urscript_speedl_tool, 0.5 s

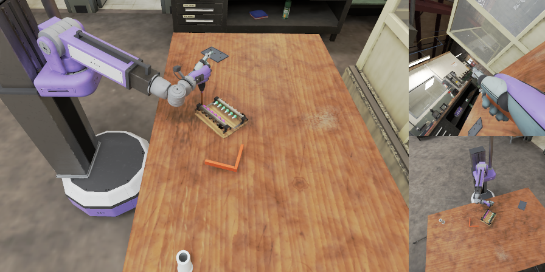R -20 645 1006, -10 -2 99, 99 -7 10, 0, tips 65 95 80, 22 31 67, 5 30 68, -11 30 69, -28 37 72. Base. Camera 1655, 0 75 66, 100 0 0

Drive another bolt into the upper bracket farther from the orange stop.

speedl(in_tool([-0.006, 0.001, 0.001, 0.00, 0.00, 0.00]), a=5)
rq_move(255)
set_thumb([0.000, 0.000, 0.000])
set_index([0.000, 0.000, 0.000])
set_middle([0.000, 0.000, 0.000])
set_ring([0.000, 0.000, 0.000])
set_little([0.000, 0.000, 0.000])
set_base([0.000, 0.000, 0.000])
